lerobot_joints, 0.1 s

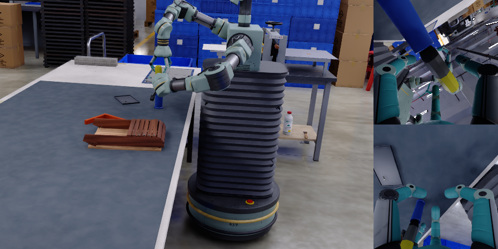R joints 114 6 -111 97 -91 83 60, 442 36 147, -1 0 -100, -100 1 1, 40, tips 0 -28 132, 24 14 133, -24 14 132. L joints 50 74 -70 106 -22 55 -32, 430 209 156, 17 -98 -7, 98 17 0, 89, tips 0 53 147, 45 -26 147, -46 -26 146. Torso joints 269. Base. Camera 177 2300 652, 5 -94 -33, -100 -7 5
{"right_j1.pos": 113.7, "right_j2.pos": 5.9, "right_j3.pos": -111.4, "right_j4.pos": 97.2, "right_j5.pos": -90.9, "right_j6.pos": 82.8, "right_j7.pos": 59.8, "right_grip.pos": 28, "right_thumb_x.pos": 0.0, "right_thumb_y.pos": -28.1, "right_thumb_z.pos": 132.4, "right_index_x.pos": 23.8, "right_index_y.pos": 13.9, "right_index_z.pos": 132.7, "right_middle_x.pos": -24.4, "right_middle_y.pos": 13.8, "right_middle_z.pos": 132.3, "left_j1.pos": 49.6, "left_j2.pos": 73.5, "left_j3.pos": -70.4, "left_j4.pos": 106.3, "left_j5.pos": -22.1, "left_j6.pos": 55.3, "left_j7.pos": -32.3, "left_grip.pos": 63, "left_thumb_x.pos": 0.0, "left_thumb_y.pos": 52.9, "left_thumb_z.pos": 146.7, "left_index_x.pos": 45.2, "left_index_y.pos": -26.4, "left_index_z.pos": 146.8, "left_middle_x.pos": -45.6, "left_middle_y.pos": -26.4, "left_middle_z.pos": 146.4, "t1.pos": 269.0, "forward.pos": 0.0, "left.pos": 0.0, "turn_left.pos": 0.0}

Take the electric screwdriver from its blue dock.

{"right_j1.pos": 113.6, "right_j2.pos": 5.9, "right_j3.pos": -111.4, "right_j4.pos": 97.3, "right_j5.pos": -90.9, "right_j6.pos": 82.8, "right_j7.pos": 59.8, "right_grip.pos": 28, "right_thumb_x.pos": 0.0, "right_thumb_y.pos": -28.2, "right_thumb_z.pos": 132.5, "right_index_x.pos": 23.5, "right_index_y.pos": 13.8, "right_index_z.pos": 132.4, "right_middle_x.pos": -23.8, "right_middle_y.pos": 13.4, "right_middle_z.pos": 132.1, "left_j1.pos": 49.2, "left_j2.pos": 75.4, "left_j3.pos": -69.9, "left_j4.pos": 104.2, "left_j5.pos": -22.6, "left_j6.pos": 60.0, "left_j7.pos": -34.3, "left_grip.pos": 63, "left_thumb_x.pos": 0.0, "left_thumb_y.pos": 52.9, "left_thumb_z.pos": 146.8, "left_index_x.pos": 45.5, "left_index_y.pos": -26.5, "left_index_z.pos": 146.8, "left_middle_x.pos": -45.8, "left_middle_y.pos": -26.2, "left_middle_z.pos": 146.6, "t1.pos": 269.0, "forward.pos": 0.1, "left.pos": 0.1, "turn_left.pos": 0.0}
